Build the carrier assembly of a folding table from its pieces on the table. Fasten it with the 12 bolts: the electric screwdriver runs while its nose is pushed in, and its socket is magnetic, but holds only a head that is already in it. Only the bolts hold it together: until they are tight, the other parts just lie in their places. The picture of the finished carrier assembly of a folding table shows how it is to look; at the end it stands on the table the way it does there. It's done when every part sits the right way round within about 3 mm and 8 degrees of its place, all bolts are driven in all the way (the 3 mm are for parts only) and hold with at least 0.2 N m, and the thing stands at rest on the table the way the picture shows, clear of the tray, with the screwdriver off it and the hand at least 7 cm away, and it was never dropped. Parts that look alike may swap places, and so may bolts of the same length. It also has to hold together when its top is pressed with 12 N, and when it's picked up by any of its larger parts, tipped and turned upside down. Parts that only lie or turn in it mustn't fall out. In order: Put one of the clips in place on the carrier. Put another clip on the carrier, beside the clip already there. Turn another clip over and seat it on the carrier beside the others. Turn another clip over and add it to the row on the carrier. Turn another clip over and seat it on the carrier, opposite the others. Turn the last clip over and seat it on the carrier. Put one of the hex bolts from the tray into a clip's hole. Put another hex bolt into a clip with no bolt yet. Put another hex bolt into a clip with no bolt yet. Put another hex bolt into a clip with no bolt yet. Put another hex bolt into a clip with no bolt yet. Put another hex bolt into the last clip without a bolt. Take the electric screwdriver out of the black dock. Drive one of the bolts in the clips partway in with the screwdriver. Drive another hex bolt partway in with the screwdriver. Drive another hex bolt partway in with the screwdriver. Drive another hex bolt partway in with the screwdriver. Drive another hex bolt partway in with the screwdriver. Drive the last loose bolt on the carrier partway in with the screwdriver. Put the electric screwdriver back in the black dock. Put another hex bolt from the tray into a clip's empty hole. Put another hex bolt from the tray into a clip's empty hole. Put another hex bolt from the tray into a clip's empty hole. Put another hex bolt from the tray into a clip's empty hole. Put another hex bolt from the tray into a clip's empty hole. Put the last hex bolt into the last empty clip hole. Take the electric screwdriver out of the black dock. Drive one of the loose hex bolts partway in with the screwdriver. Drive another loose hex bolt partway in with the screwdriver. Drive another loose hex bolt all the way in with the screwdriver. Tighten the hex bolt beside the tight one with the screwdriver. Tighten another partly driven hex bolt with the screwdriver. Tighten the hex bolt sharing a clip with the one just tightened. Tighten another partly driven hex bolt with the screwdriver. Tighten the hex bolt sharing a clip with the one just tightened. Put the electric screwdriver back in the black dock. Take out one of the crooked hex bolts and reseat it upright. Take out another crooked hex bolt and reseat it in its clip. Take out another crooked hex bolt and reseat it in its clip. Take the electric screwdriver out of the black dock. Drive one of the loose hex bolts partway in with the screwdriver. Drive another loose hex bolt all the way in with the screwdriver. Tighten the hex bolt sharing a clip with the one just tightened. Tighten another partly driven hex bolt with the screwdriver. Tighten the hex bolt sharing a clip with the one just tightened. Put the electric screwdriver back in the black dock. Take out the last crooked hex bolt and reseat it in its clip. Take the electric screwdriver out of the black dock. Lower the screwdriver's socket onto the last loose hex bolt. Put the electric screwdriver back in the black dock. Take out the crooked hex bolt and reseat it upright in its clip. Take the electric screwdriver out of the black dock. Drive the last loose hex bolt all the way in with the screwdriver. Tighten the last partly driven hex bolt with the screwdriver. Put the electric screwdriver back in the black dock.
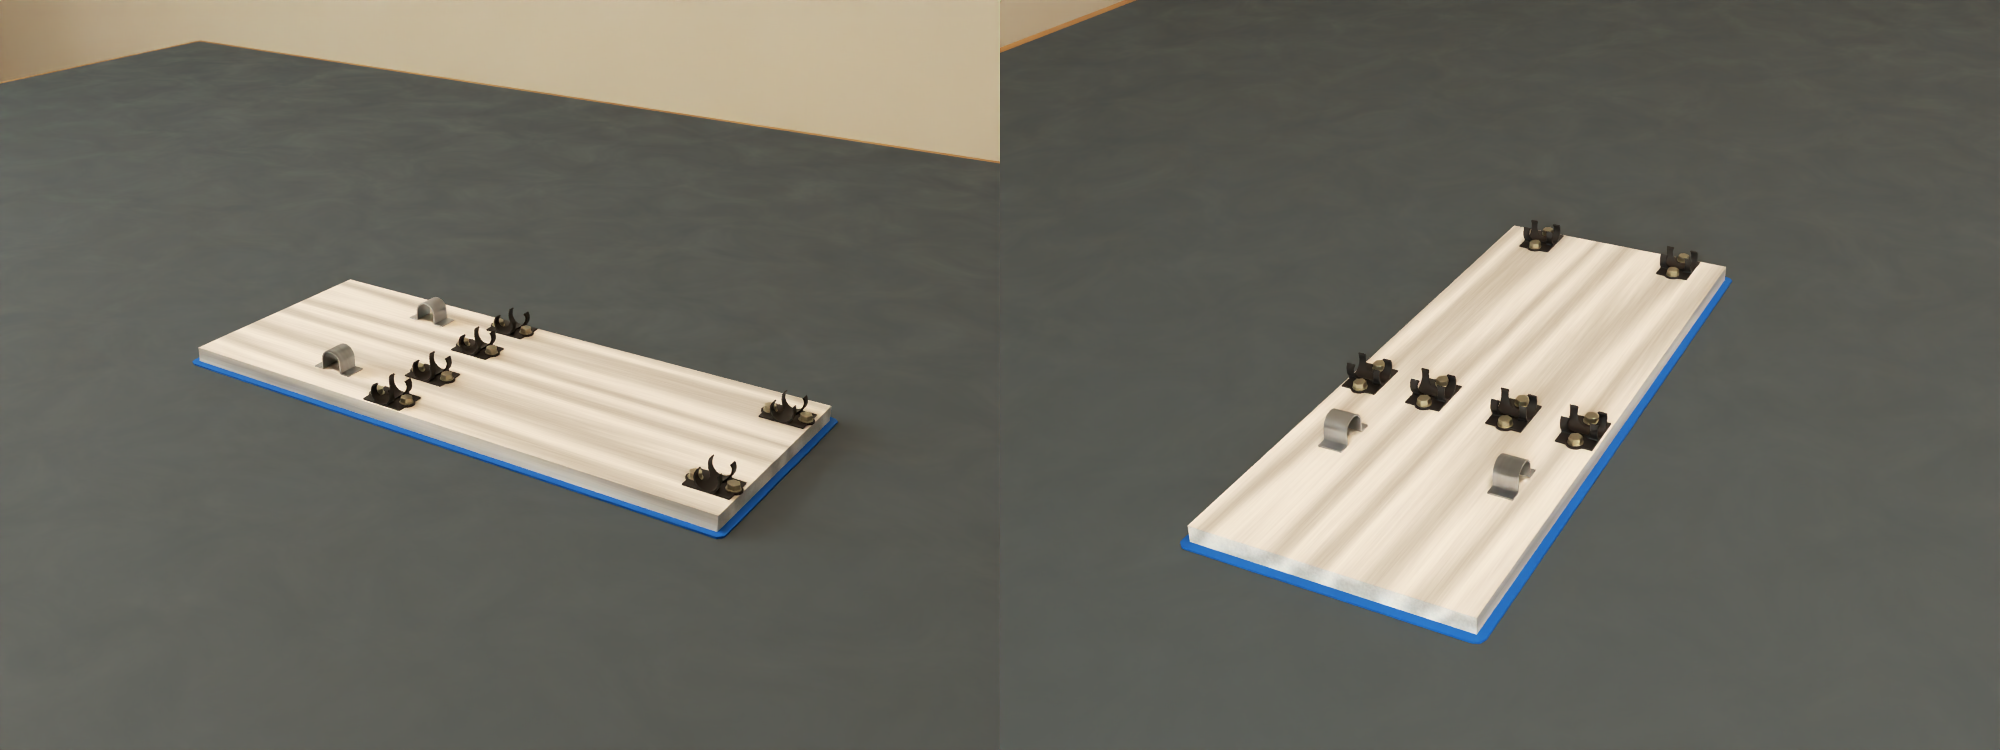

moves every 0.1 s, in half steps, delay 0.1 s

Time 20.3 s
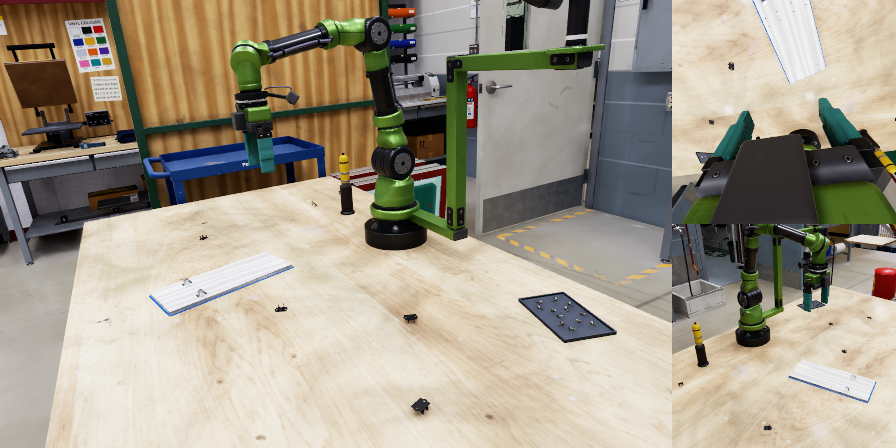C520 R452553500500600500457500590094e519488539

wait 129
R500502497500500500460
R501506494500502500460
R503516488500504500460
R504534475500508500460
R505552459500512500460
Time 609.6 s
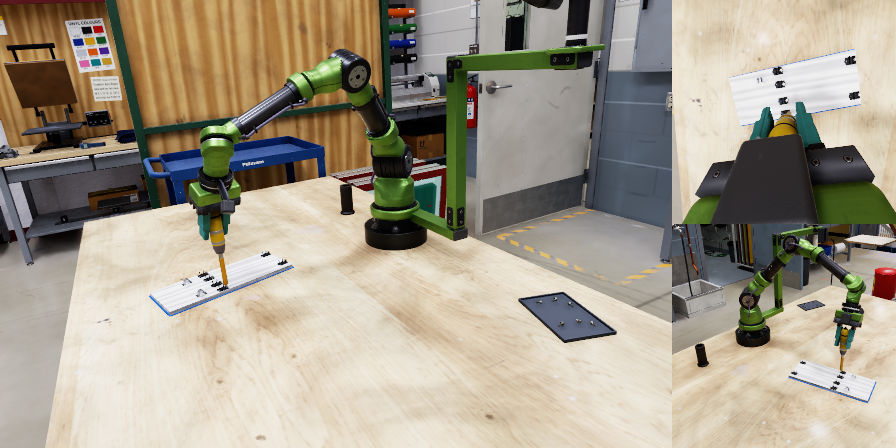C520 R423584487473590533579501562033e504506501

R500492500
R502490499
R510492503500498500500
R519496506
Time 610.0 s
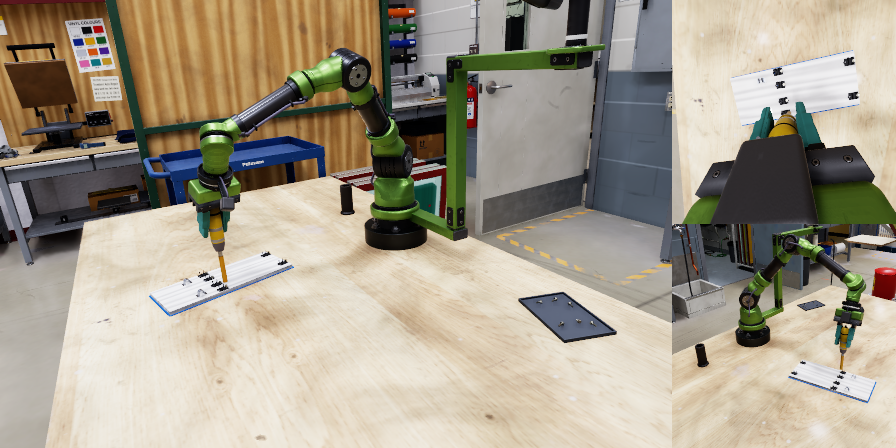C520 R423583487473590533578501562033e505505502

R522500506500498500500
R519502506500498500500
R511500505
hold
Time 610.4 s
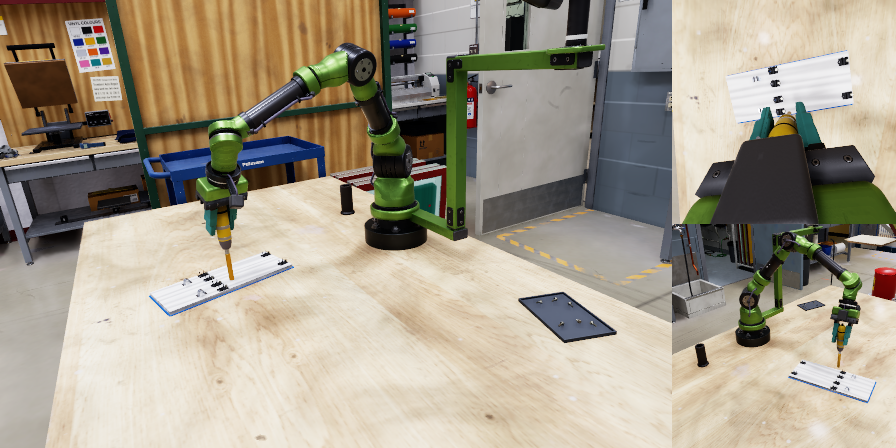C520 R427583489472590533577501563033e507503503

R502498499
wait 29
R500500500
R497500500
R494500499
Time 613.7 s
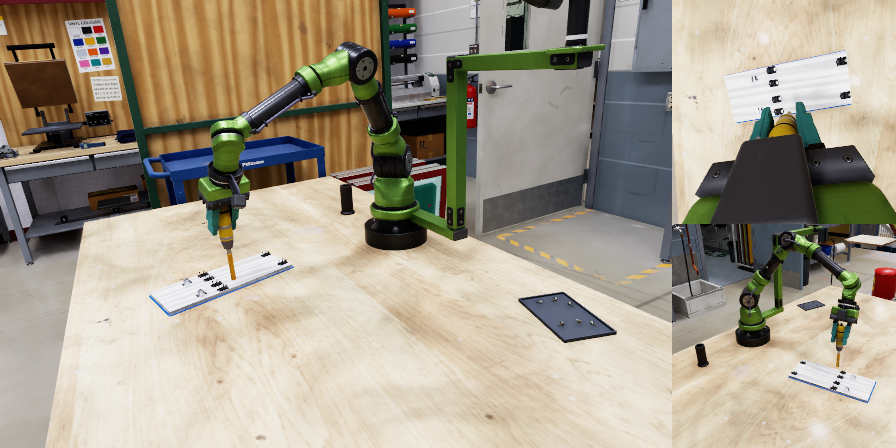C520 R427583488472590533577501563033e507503503

R493500497
R495502496
R495502496
R494500499
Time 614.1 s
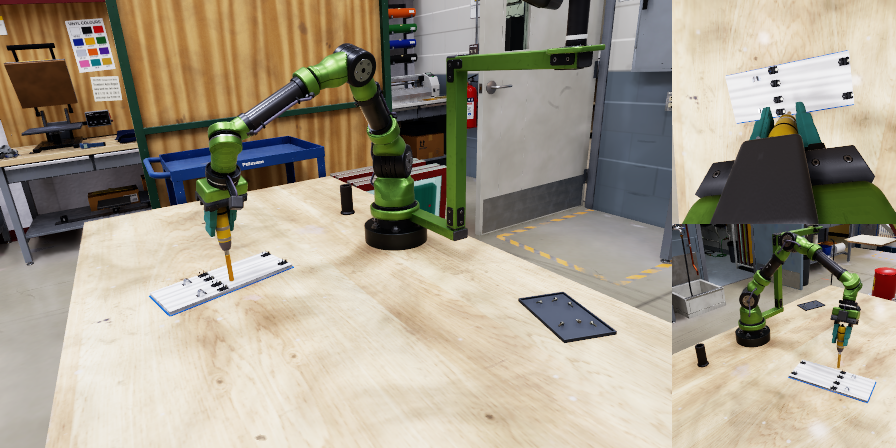C520 R426584488472590533577501563033e506504502

R494500499
R496500498
R495500496
R495500496
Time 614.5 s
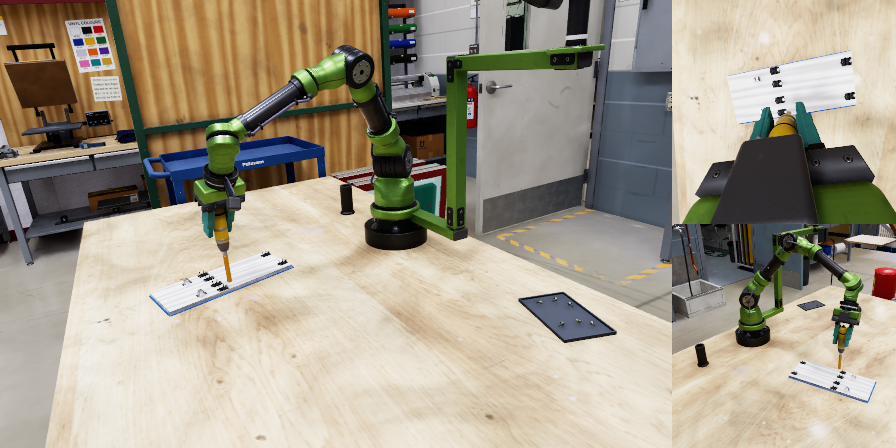C520 R425584488472590533577501563033e505504502

R496500498
R496502498
R493502497
R493500497
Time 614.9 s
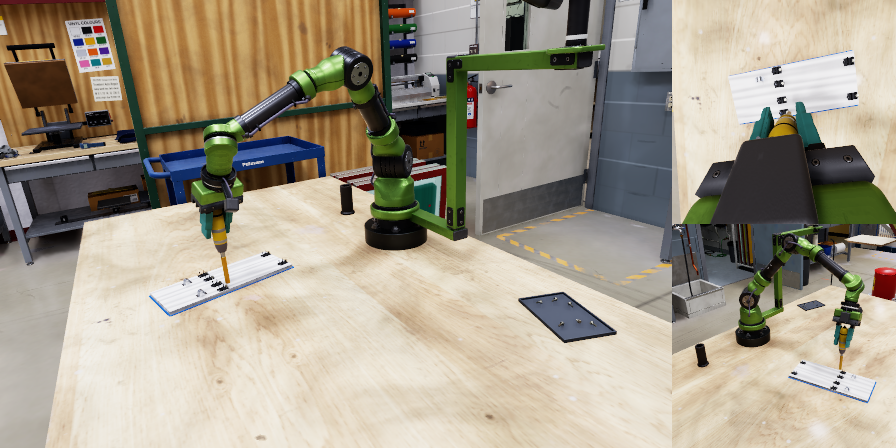C520 R424584487472590533577501563033e505505502

R496500498
R497500500
hold
hold
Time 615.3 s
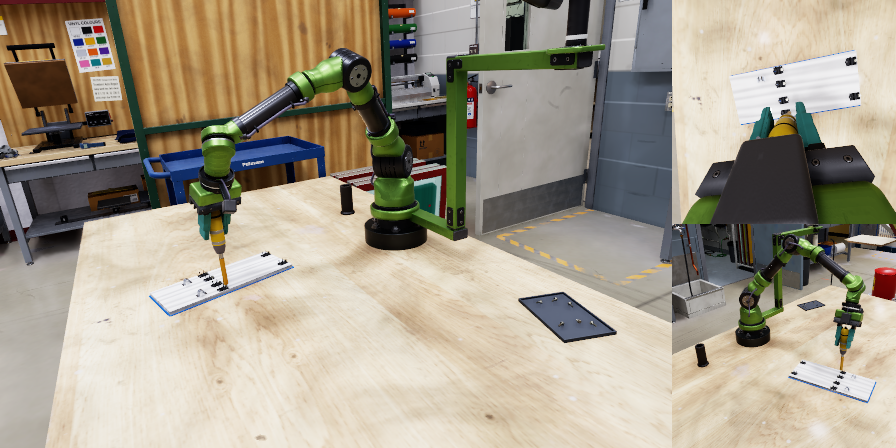C520 R423585487472590533577501563033e504506501

hold
hold
Re495498506
hold
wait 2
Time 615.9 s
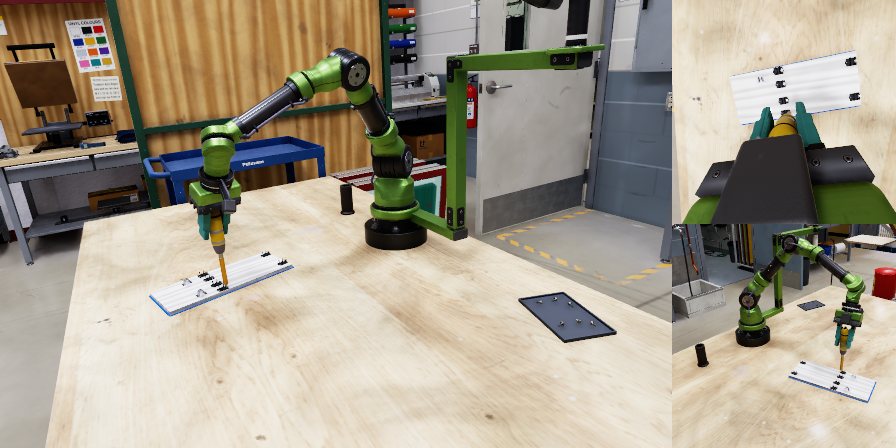C520 R423585487472590533577501563033e503505502

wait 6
R499498498500498500500
R499498498500494500500
R500498500500494500500
R500498500500494500500
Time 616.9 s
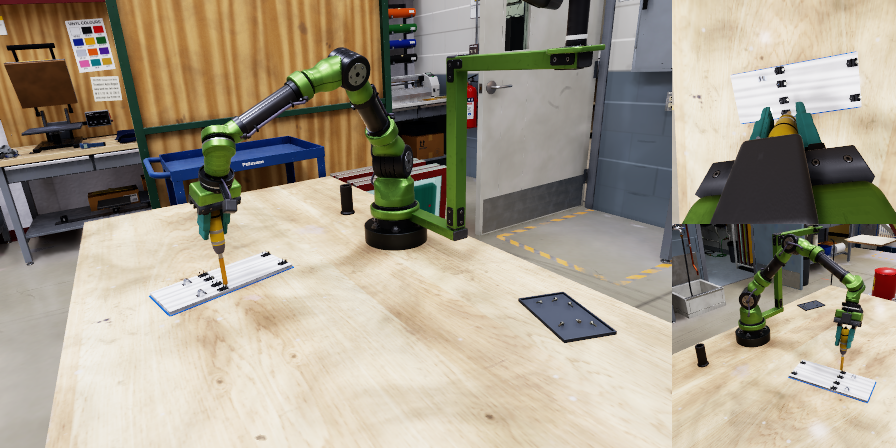C520 R423584487471590532576501565033e504505502

hold
hold
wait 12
R500500500
R500504500
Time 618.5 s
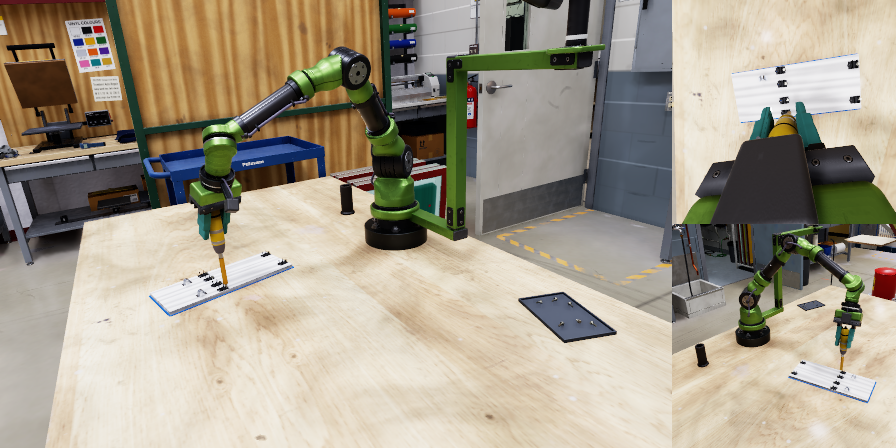C520 R423584487471590532574501567033e504505502

R500506500
R500508500
hold
hold
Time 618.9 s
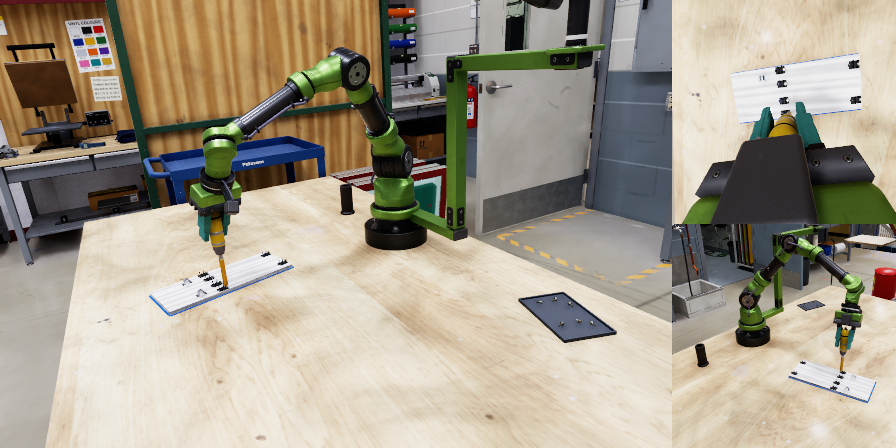C520 R423585487471590532574500567033e503505502

R500504500
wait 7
R502508499
R503512500
R503512500
hold
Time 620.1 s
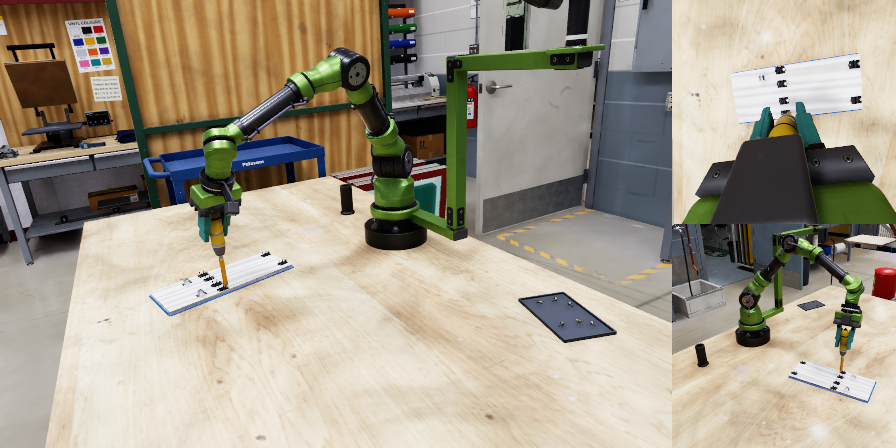C520 R423586487471590532574501567033e504505502

R500504500
R500500500
hold
hold
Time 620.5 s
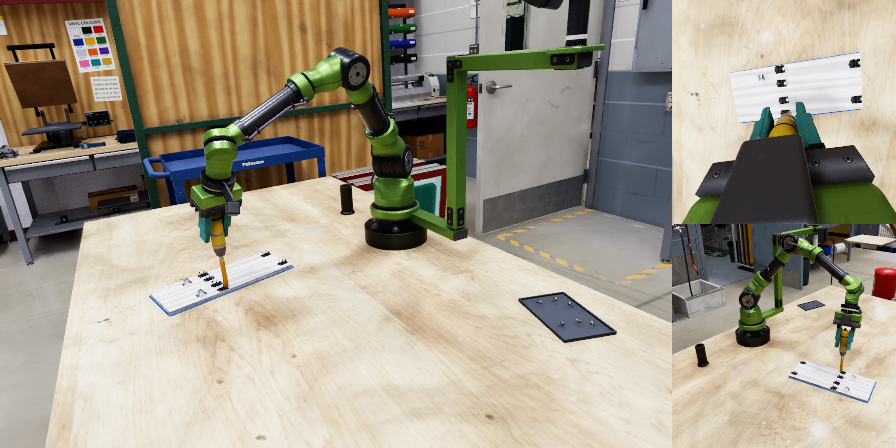C520 R423586487471590532574501567033e503505502

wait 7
R500502500
hold
R500504500
R500508500
R500510500
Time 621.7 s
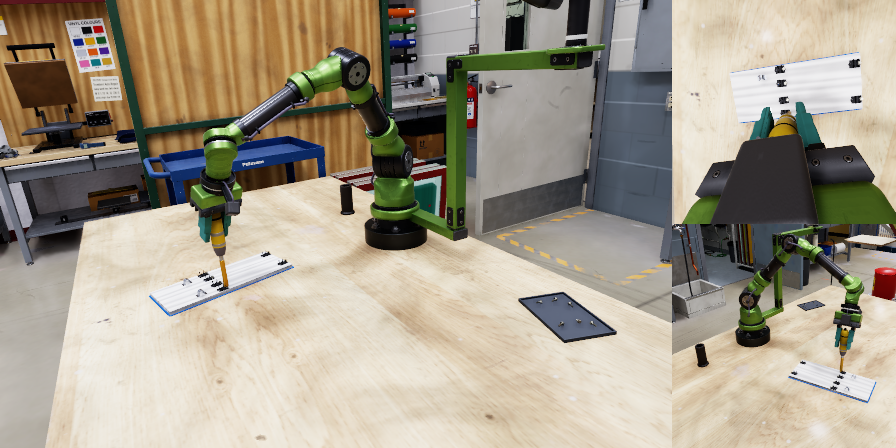C520 R423586487471590532574501567033e503505502

R500510500
hold
R500508500
hold
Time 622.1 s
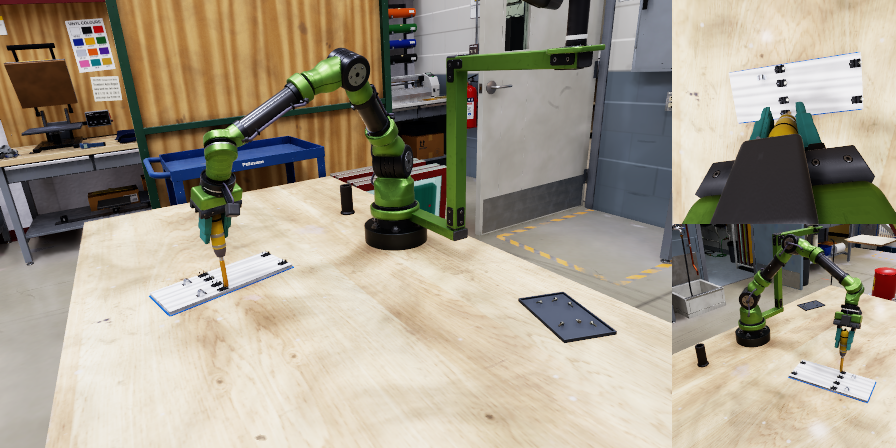C520 R423587487471590532574500567033e503505502

hold
hold
hold
hold
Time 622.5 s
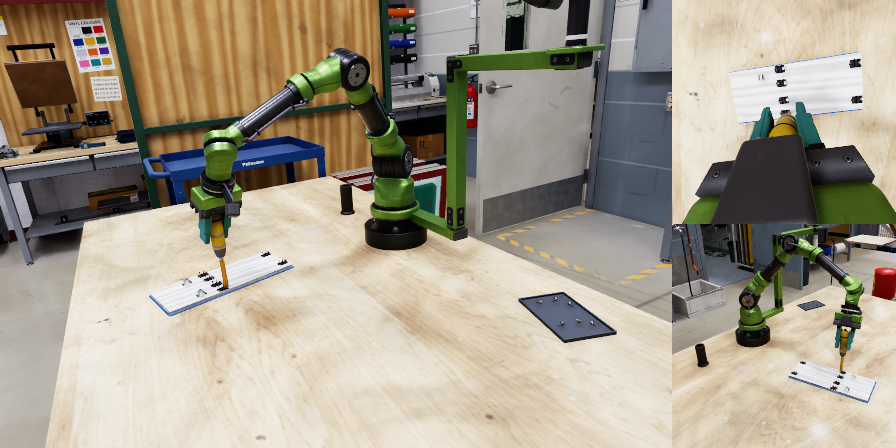C520 R423587487471590532574500567033e503505502

hold
hold
hold
R500504500
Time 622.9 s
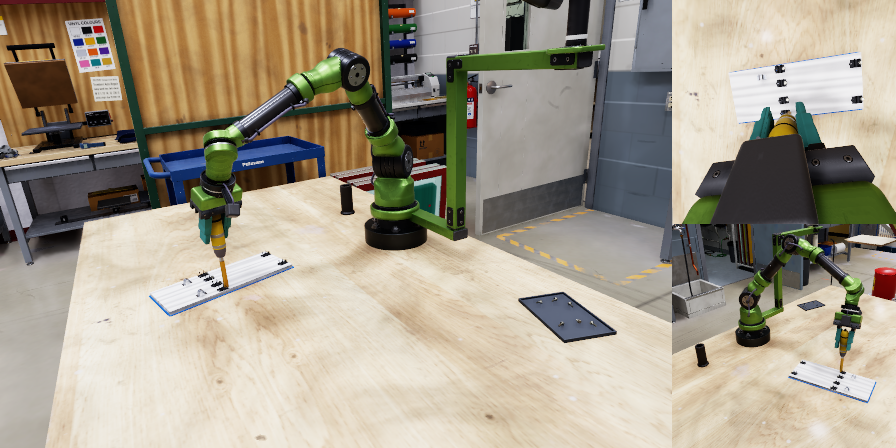C520 R423587487471590532574500567033e503505502

R500500500
R500498500
R500498500
hold
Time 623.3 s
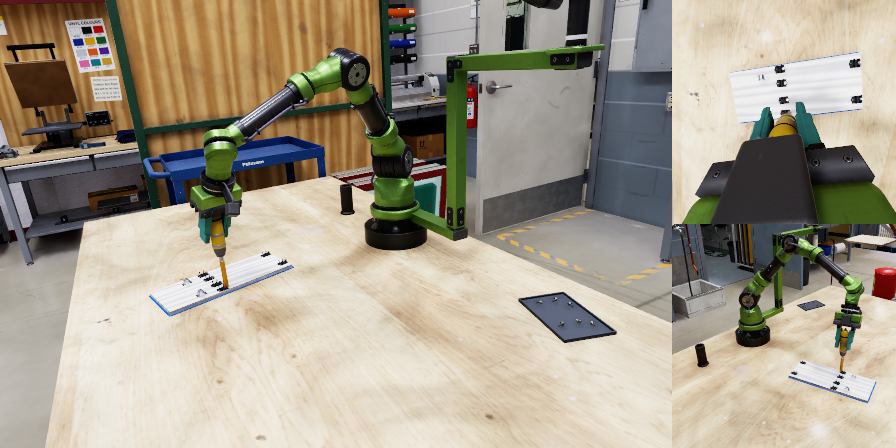C520 R423586487471590532574500567033e503505502

hold
hold
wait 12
R501500502498500501500
R505500504496500505500
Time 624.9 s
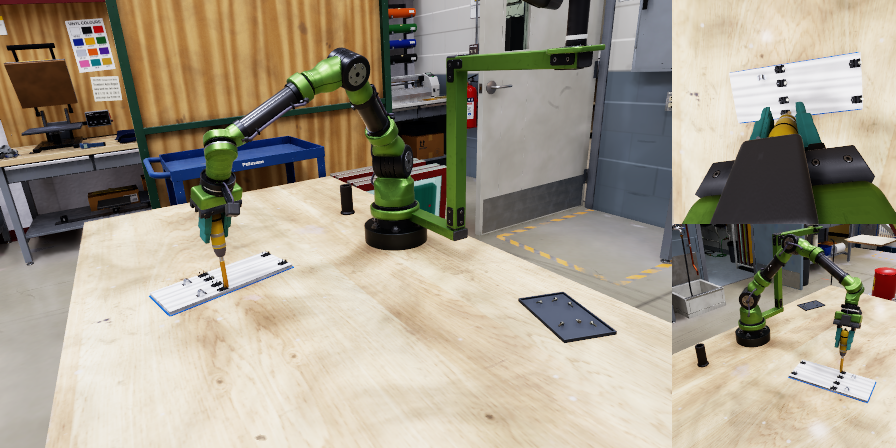C520 R423586487471590532574501567033e504505502

R509500506494500509500
R513500511489500513500
R515502514486500515500
R518504514486500518500
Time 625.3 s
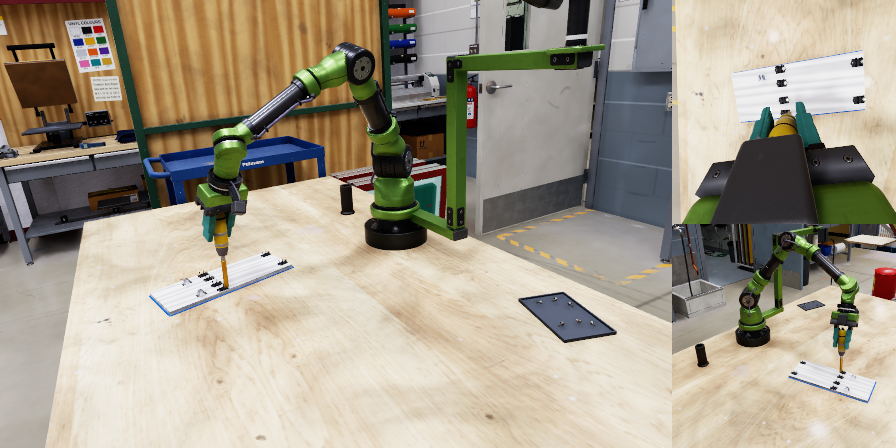C520 R425587489464590526574510566033e509500507

R517504513486500518500
R515506514487500517500
R515506514487500517500
R515508514486500518500
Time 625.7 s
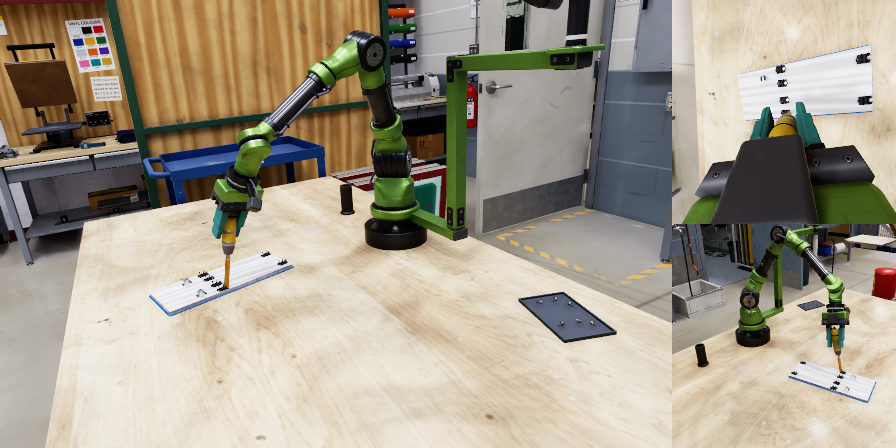C520 R429587491453586517571527565033e516495512

R515508514486500515500
R513508511489502513500
R510508507493502510500
R506506505495500506500
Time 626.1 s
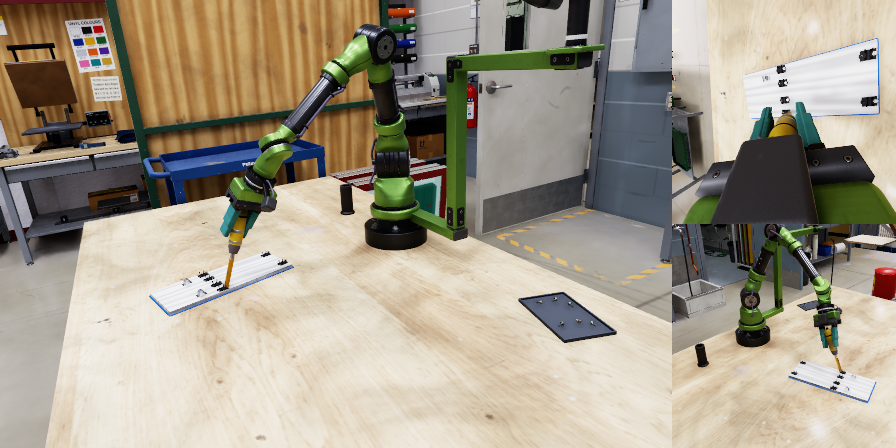C520 R432589494443582509568540562033e521494514

R502502503497500502500
R500496500
R499488498
R498480501
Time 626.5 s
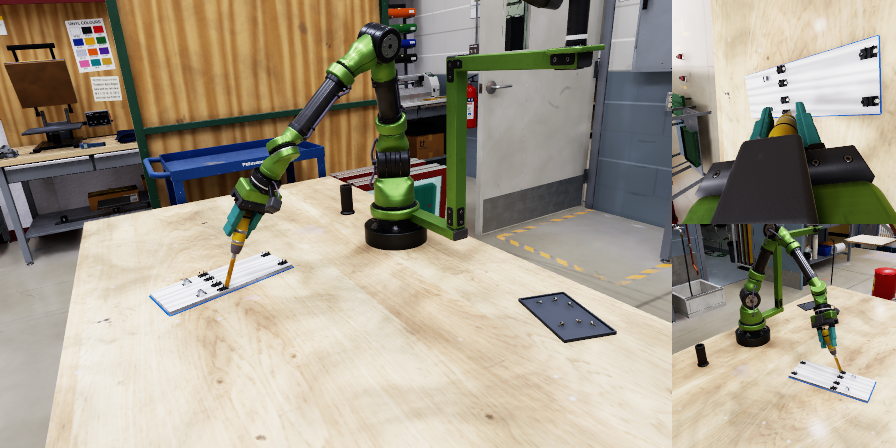C520 R433588494442581507567543561033e522493515

R501478502
R505482504503500498500
R510486510505502494500
R517490520509502489500
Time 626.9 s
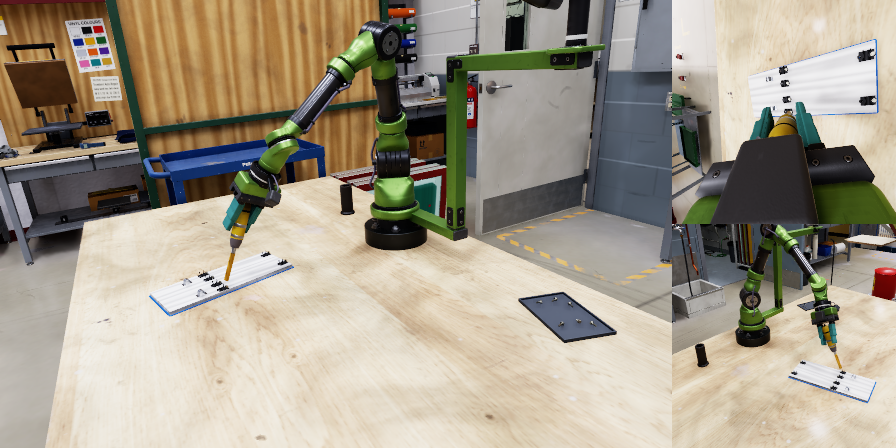C520 R433585495443582509568541561033e522492519

R526492526512502482500
R532494531515502479500
R533496533516502478500
R535498534518502477500
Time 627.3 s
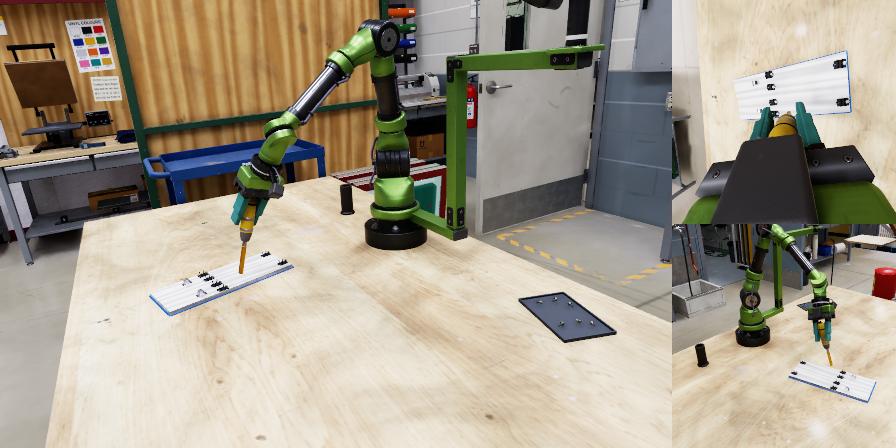C520 R439583501454587517573526563033e522490524

R535496534518502477500
R531498529515504479500
R525500524513504483500
R517500517509502489500
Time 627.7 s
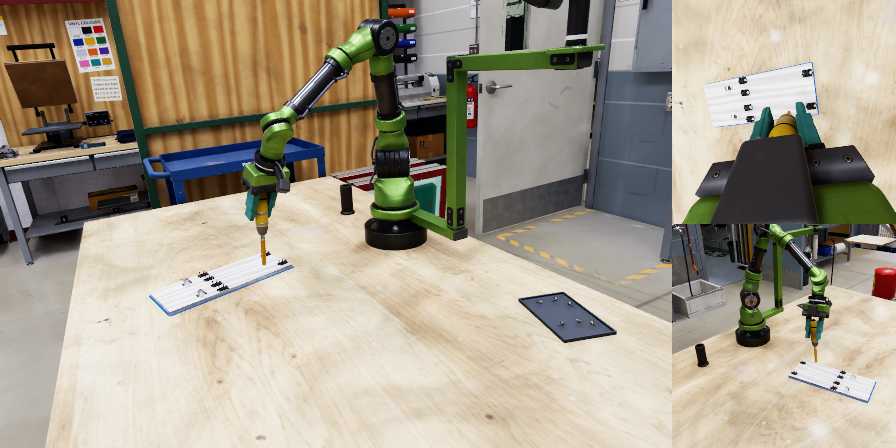C520 R446583508469591529577506564033e521490524

R509500509505500494500
hold
R501498502
hold
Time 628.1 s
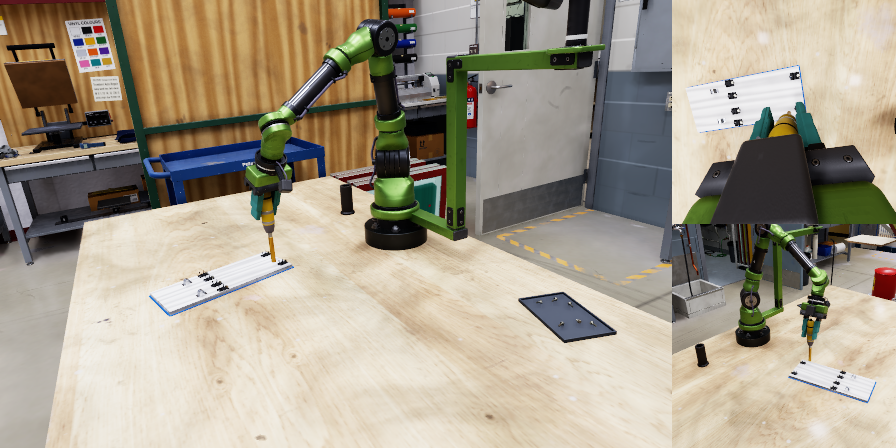C520 R448583510472591532577501564033e521490524

hold
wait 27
R503500500
R504500502
R510500510
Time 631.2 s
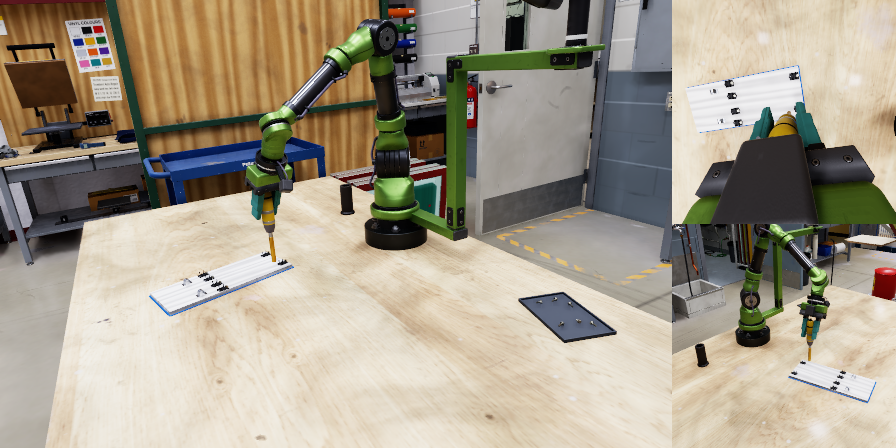C520 R448583510472591532577501564033e521490524

R517500520
R519500523
R519502523
R516502518
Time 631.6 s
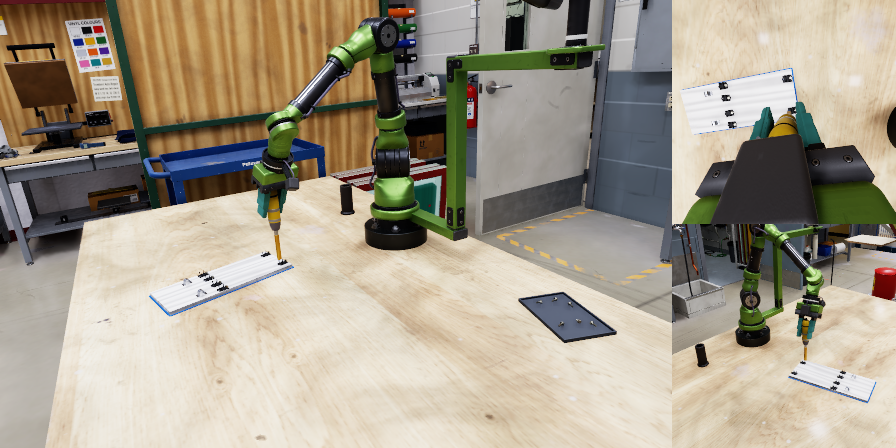C520 R452583514472591532577501564033e523489531

R510500510
hold
hold
hold
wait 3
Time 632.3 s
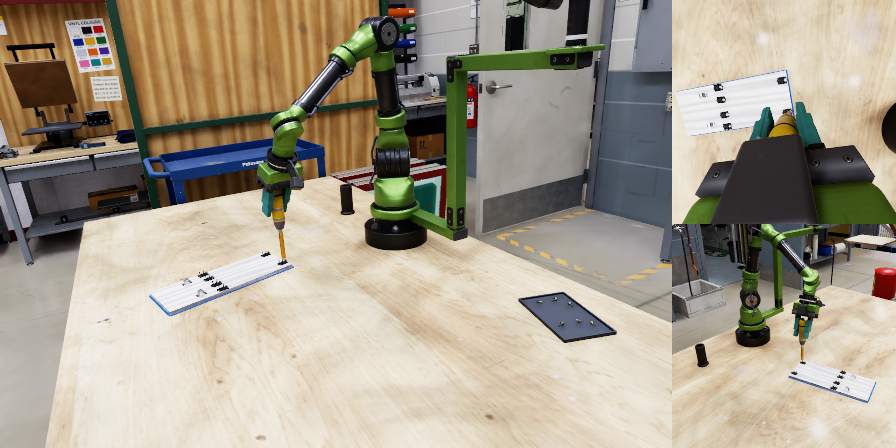C520 R453584516472591532577501564033e523488533

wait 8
R501500502500498500500
R502502503500496500500
R504504502500494500500
R503504500
hold
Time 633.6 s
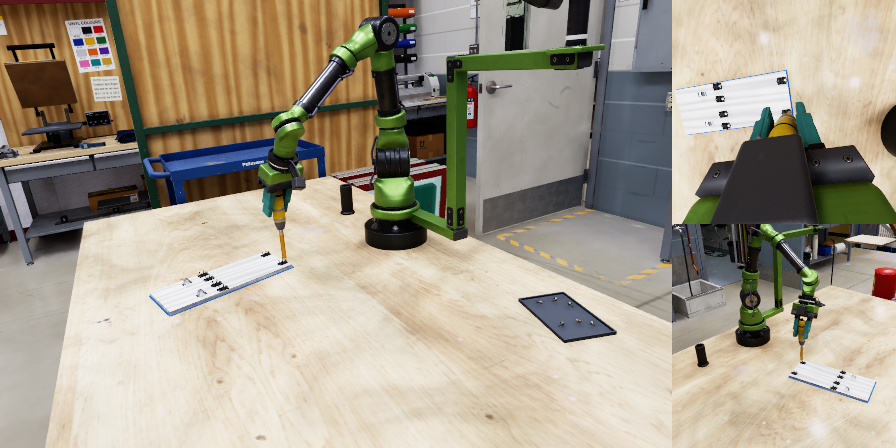C520 R454584516471591531575501566033e523488534

hold
hold
hold
Re494500509
hold
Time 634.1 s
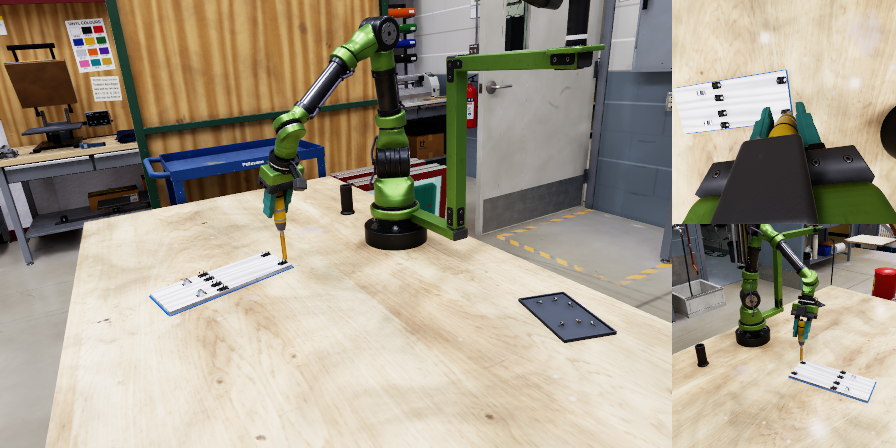C520 R454585516471591531575501566033e523488534

hold
hold
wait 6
R500498500500498500500
R500498500500496500500
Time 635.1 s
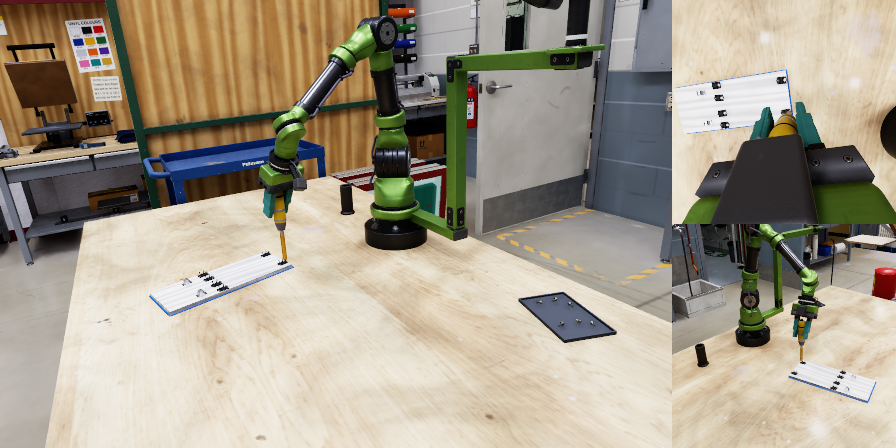C520 R454585516471591531575501566033e523488535

R500498500500496500500
hold
hold
hold
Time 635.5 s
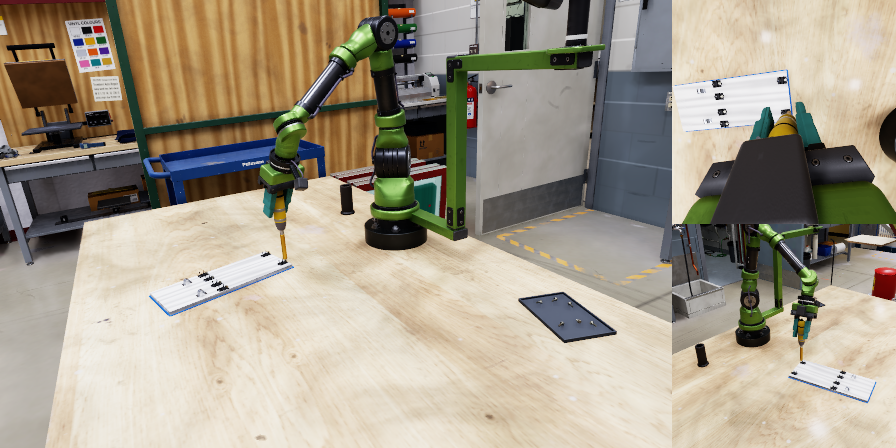C520 R454584516471591531574501568033e523488535

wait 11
R500498500500502500500
R502498499500504500500
R502500499500506500500
R501500502500506500500
R501500502500506500500
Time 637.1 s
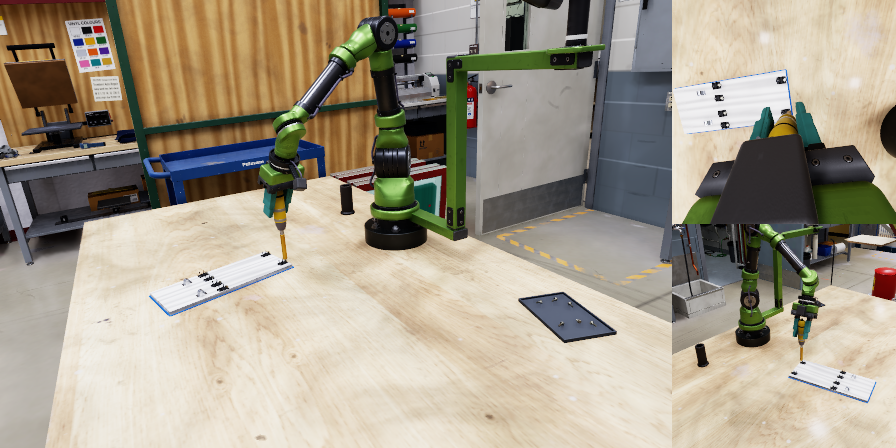C520 R454584516472591532576501565033e523488534

R500500500500506500500
hold
hold
hold
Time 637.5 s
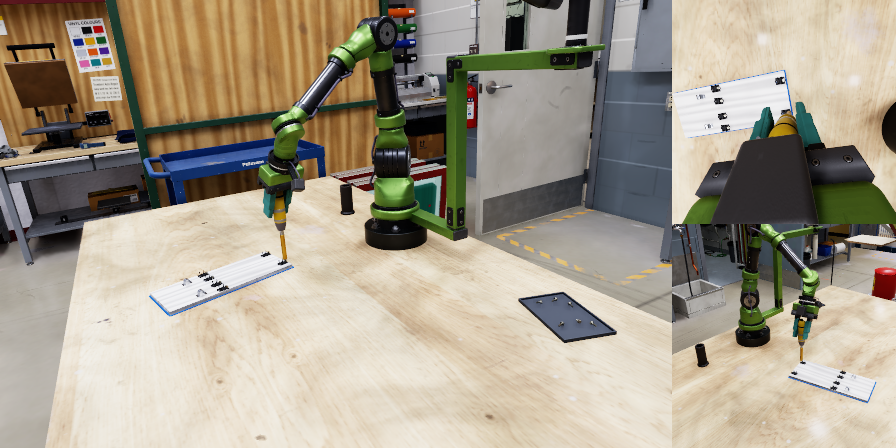C520 R454585516473591533578501563033e522488534

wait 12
R503498500500504500500
R503498500500506500500
R500498500500506500500
R500498500500506500500
hold
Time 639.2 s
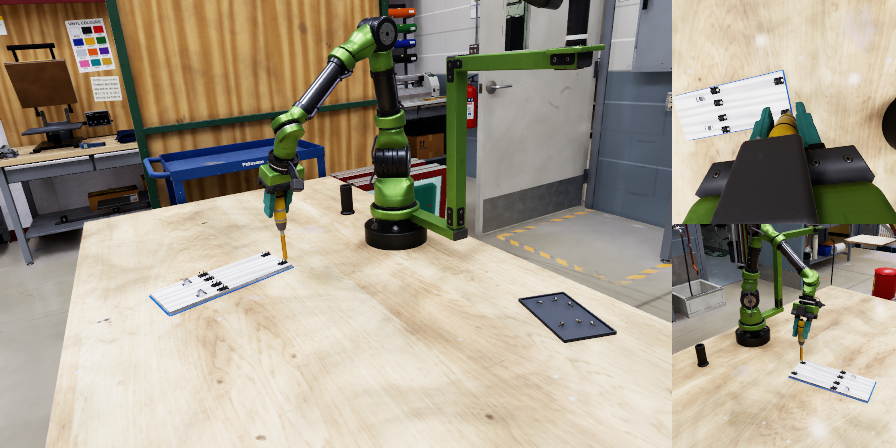C520 R454584516474591534580501560033e522488533

hold
hold
hold
Re495500506
hold
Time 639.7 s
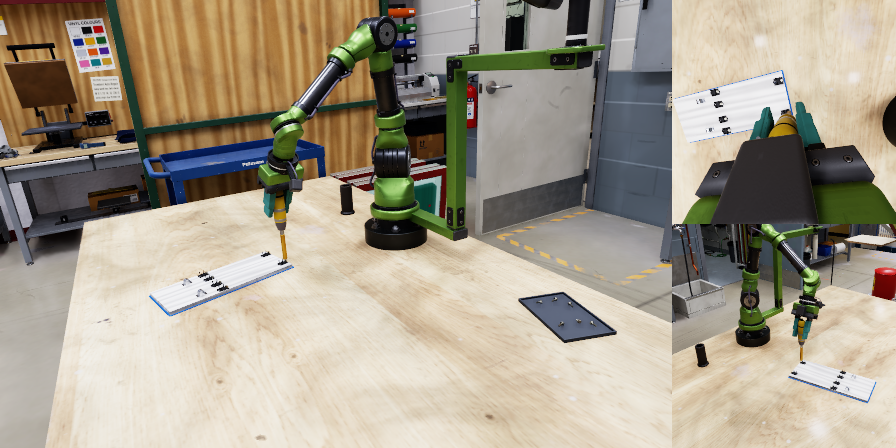C520 R454584516474590534581501559033e522488533

hold
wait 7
R500500500
R500504500
R500508500
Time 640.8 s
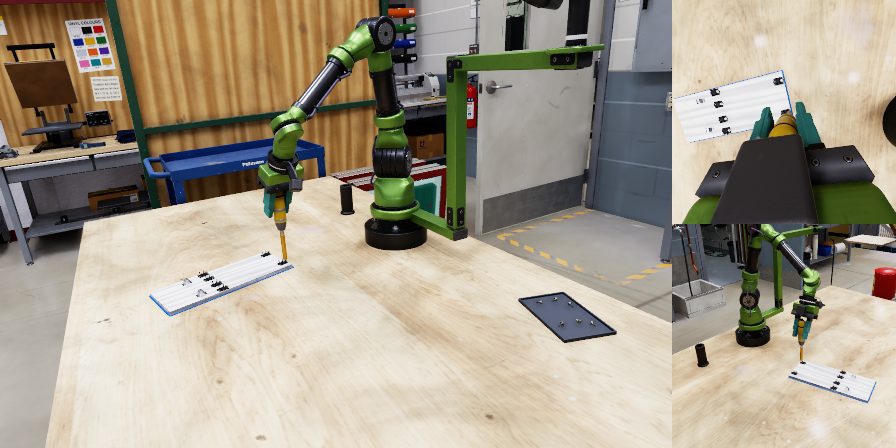C520 R454585516474590534581501559033e521488533

R500508500
hold
R500504500
hold
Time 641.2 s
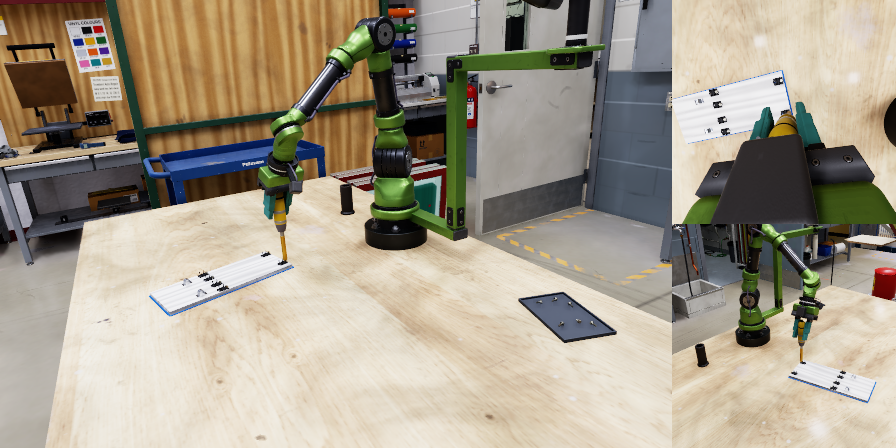C520 R454586516474590534581501559033e521488533

hold
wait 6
R500508500
R501512502
hold
